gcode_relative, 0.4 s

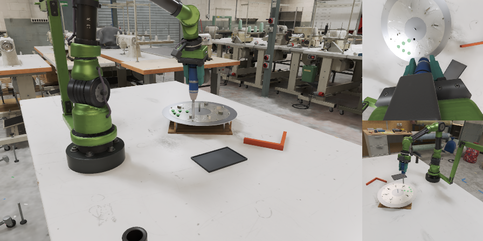R 372 15 204, 23 15 -96, 54 -84 0, 37. Camera -172 -743 401, 51 79 -35, 84 -54 1

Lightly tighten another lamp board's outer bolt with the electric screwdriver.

G91 G1 X30.9 Y-19.6 Z8.6 A0.0 B0.1 C-5.1 S0.5
